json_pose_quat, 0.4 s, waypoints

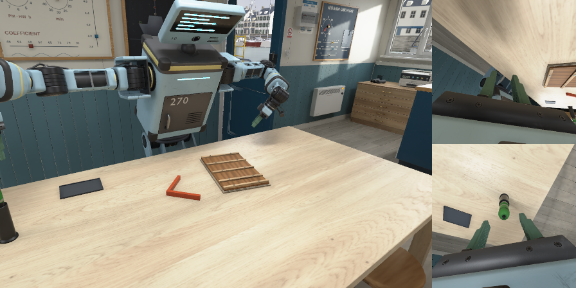R 399 -760 1010, 0 0 -100, 50 -87 0, 64. L 204 362 887, -41 -41 -82, 71 -70 0, 32. Base. Camera 1241 -632 1321, -76 54 -37, 57 82 3
{"right": {"position": [0.399, -0.760, 1.010], "rotation": [0.002, -0.966, -0.260, 0.001], "gripper": 0.064}, "left": {"position": [0.204, 0.362, 0.887], "rotation": [0.115, 0.879, 0.368, -0.279], "gripper": 0.032}, "base": [0.000, 0.000, 0.000]}

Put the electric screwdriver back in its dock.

{"done": true}
